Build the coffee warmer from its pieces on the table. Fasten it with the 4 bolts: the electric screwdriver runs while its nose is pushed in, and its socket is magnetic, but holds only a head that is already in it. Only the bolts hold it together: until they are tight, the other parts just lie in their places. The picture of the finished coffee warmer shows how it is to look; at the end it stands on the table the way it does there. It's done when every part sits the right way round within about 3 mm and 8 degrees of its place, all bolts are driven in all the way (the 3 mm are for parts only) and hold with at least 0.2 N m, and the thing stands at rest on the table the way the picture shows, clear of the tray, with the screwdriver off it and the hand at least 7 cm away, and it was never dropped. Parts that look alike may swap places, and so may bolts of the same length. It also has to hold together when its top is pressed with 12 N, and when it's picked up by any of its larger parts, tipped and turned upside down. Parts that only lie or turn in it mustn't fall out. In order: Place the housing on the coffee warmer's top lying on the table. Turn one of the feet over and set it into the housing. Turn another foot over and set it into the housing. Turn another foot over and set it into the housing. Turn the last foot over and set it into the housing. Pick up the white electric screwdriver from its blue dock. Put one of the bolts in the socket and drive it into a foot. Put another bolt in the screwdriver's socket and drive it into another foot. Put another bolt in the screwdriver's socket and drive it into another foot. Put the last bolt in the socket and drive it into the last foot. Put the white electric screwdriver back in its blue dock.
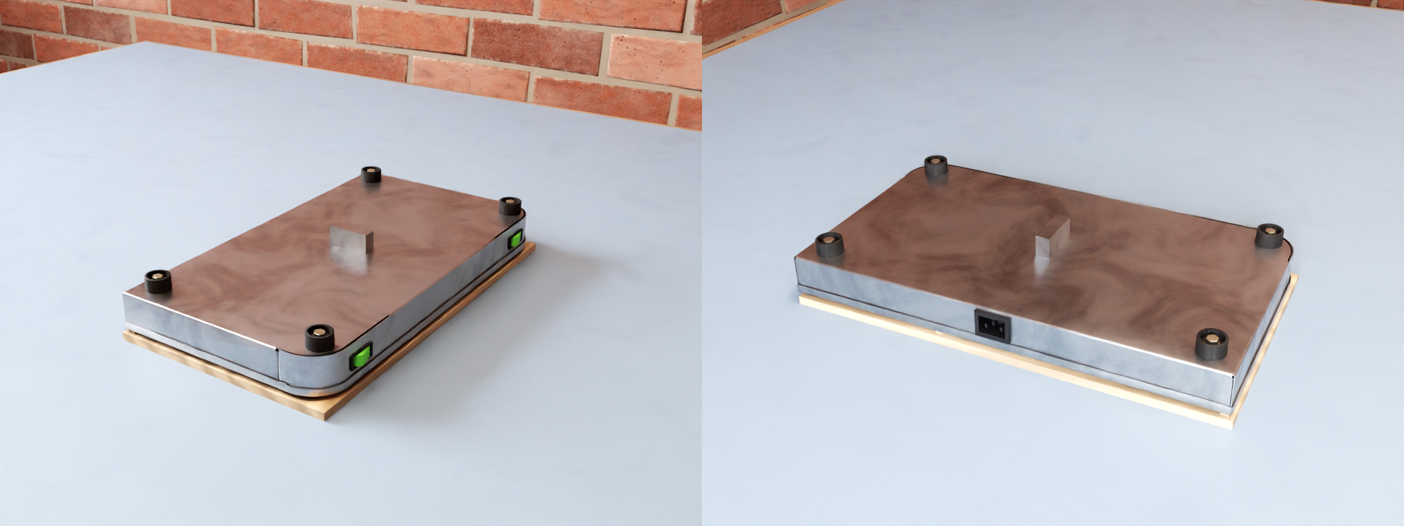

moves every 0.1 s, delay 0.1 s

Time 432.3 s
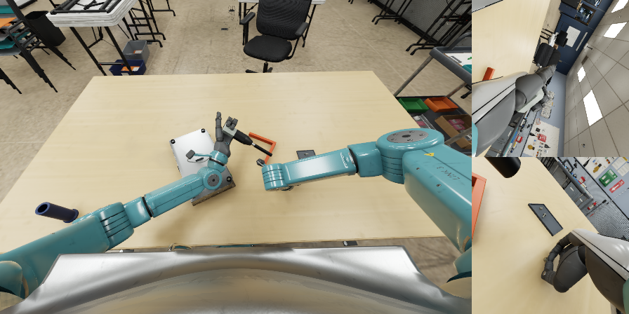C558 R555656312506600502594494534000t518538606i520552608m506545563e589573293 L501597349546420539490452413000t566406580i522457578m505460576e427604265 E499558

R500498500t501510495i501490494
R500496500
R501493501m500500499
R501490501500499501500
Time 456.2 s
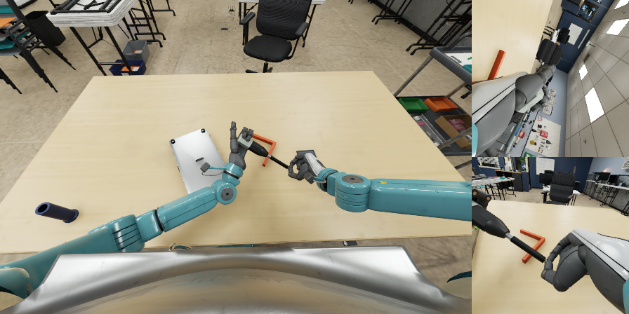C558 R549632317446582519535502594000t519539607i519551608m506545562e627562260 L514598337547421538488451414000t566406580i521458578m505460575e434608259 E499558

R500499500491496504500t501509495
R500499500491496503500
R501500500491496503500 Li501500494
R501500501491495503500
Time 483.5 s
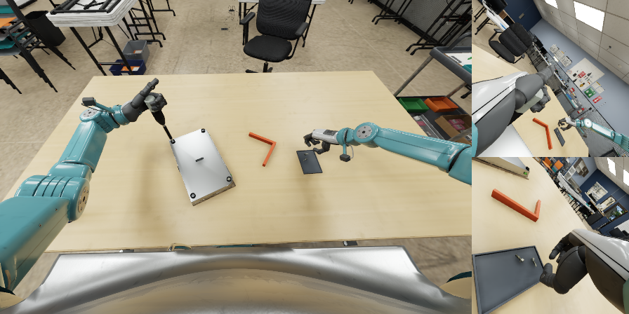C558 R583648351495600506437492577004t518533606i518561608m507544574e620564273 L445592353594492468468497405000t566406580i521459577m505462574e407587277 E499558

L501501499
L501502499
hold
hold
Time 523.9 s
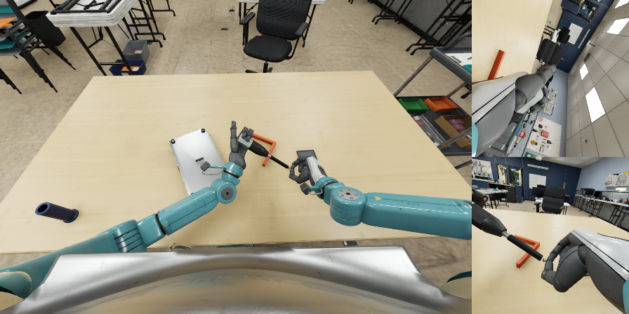C558 R550632317452581535542486590000t518538606i519551608m507545562e626570255 L514597337548421538488451414000t566406580i521461576m505463573e435609256 E499558

R499500500
hold
R499500500
R499499500
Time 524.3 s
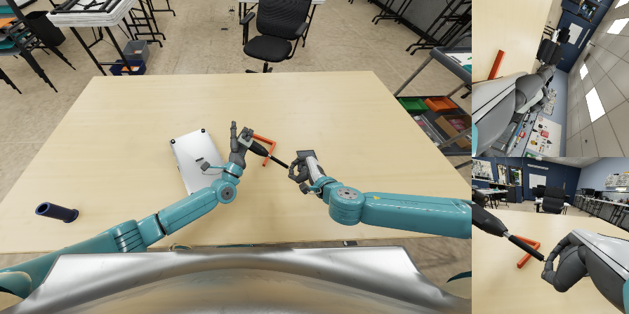C557 R549629321451581534540486591000t518538606i519551608m507545562e626567260 L513594340547421539489451414000t566406580i521461576m505463573e435606257 E499558

R499499500498499500500
R499499501496498501500
R499500501494497502500
R499499501492496503500 L500499500500500499500
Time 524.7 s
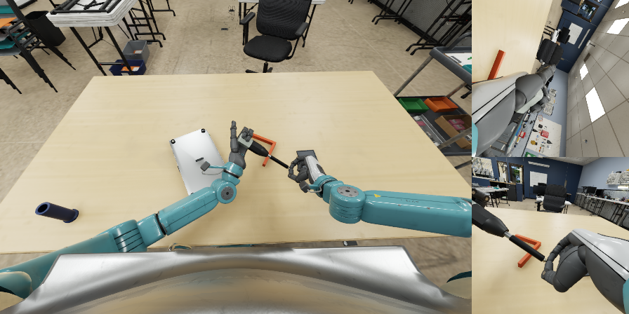C557 R548629321451581531539489591000t518538606i519551608m507545562e626566260 L513594340547421539489451414000t566406580i521461576m505463573e435606257 E499558

R499499501491496504500
R500500501491496504500
R500500501491495503500t501509495
R500500501491495503500
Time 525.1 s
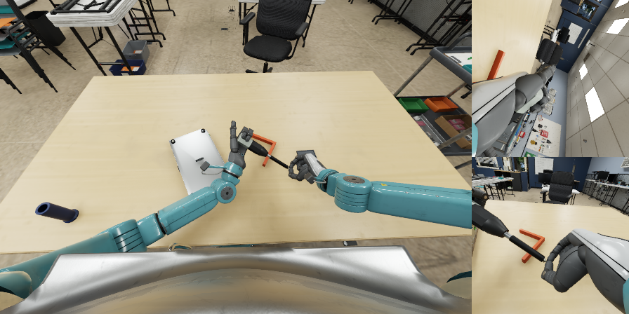C558 R549632317446582519536502593000t518538606i519551608m507545562e627566257 L514597337548421538488451414000t566406580i521461576m505463573e435609256 E499558

R500499501492496503500
R500500500491496503500
R500500500491496504500
R499500501491496504500
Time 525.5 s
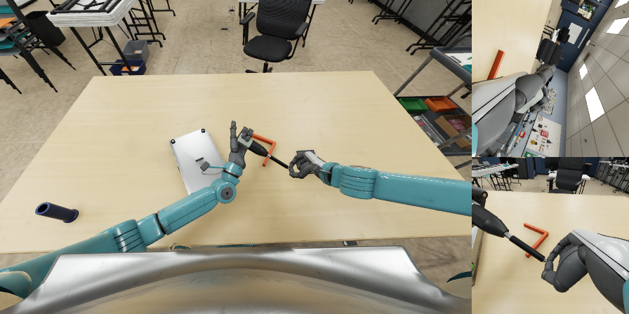C558 R549632317441581505529515594000t518538606i519551608m507545562e628562258 L514597337548421538488451414000t566406580i521461576m505463573e435609256 E499558

R499500501491495503500
R499500501491495503500i502490493
R499500501491496503500
R499500500491496503500e498491511
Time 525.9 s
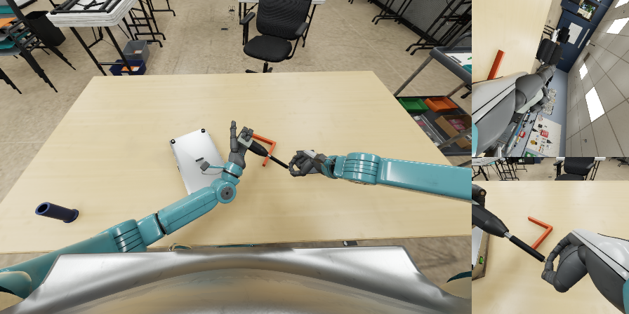C558 R549632317437577491522529593000t518538606i519551608m507545562e628559260 L514597337548421538488451414000t566406580i521461576m505463573e435609256 E499558

R499500500491495504500
R500500501492495504500 Lm500498493
R500500501492496503500
R501502500491496502500
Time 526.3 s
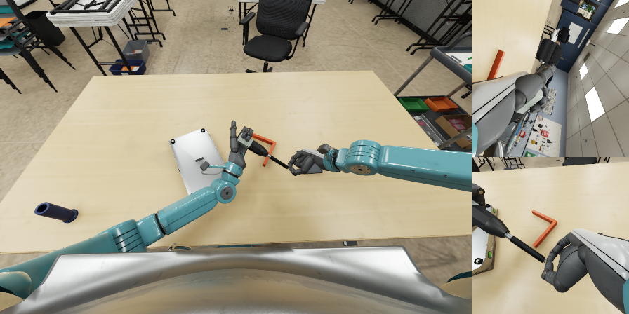C558 R548631316434571477514541590000t518538606i520551608m507545562e628555264 L514597337548421538487451414000t566406580i521461576m505463573e435609256 E499558

R501502500490496503500 L500499501
R501501500491496503500
R500501500491495503500
R500501500491495504500
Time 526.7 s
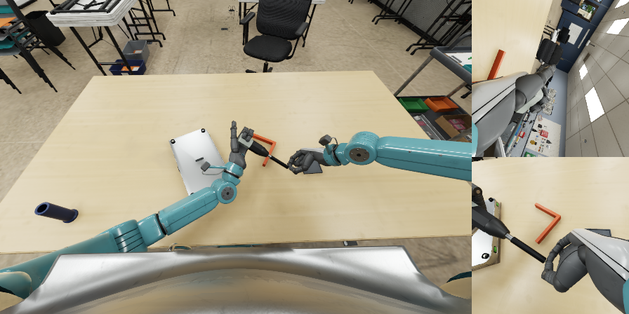C558 R548632316433565465507553584000t518538606i520551608m507545562e626553268 L515597337547421538488451414000t566406580i521461576m505463573e435609256 E499558

R500500500491496504500
R500500500491496503500
R500501500491495503500
R500501500491495504500
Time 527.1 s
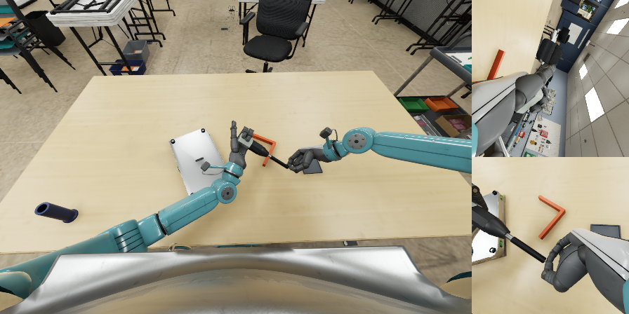C558 R548631316432556452498564577000t518538606i520551608m507545562e624555271 L515597337547421538488451414000t566406580i521461576m505463573e435609256 E499558

R500501500491496504500
R500501500491496503500
R500501501491496503500
R500501501491496503500
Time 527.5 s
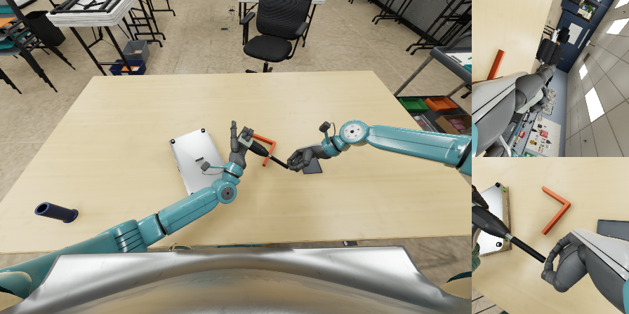C558 R548631316433545441490573568000t518538606i520551608m507545562e621558274 L514597337547421538488451414000t566406580i521461576m505463573e435609256 E499558

R499500500492496504500
R499500500492495504500
R500500500491495503500
R500500500491496503500e487504512
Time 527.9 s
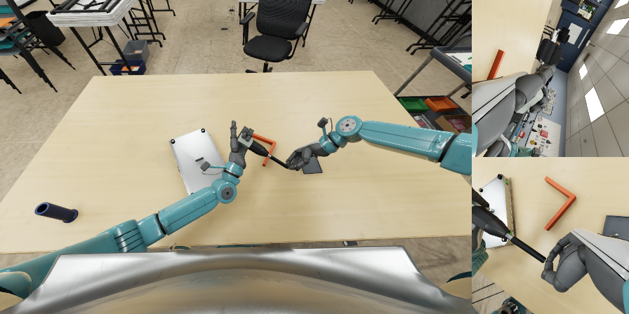C558 R548631315435534432482580557000t518538606i520551608m507545562e617561278 L514597337547421538488451414000t566406580i521461576m505463573e435609256 E499558

R499501500492497503500
R499500500495497502500
R500500499496498501500
R500500500498499501500
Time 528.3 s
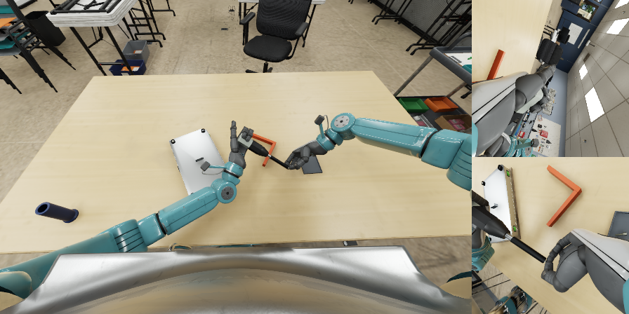C558 R548631315437523426476585547000t518538606i520551608m507545562e612563282 L514597337547421538488451414000t566406580i521461576m505463573e435609256 E499558

R500500500
hold
hold
hold
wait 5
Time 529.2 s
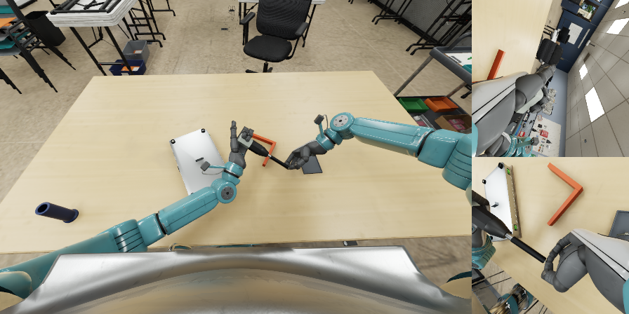C558 R548631315438521425475586545000t518538606i520551608m507545562e611564283 L514597337547421538488451414000t566406580i521461575m505463573e435609256 E499558

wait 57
Ri502491494
hold
Rt502509495i502491494
hold
hold
hold
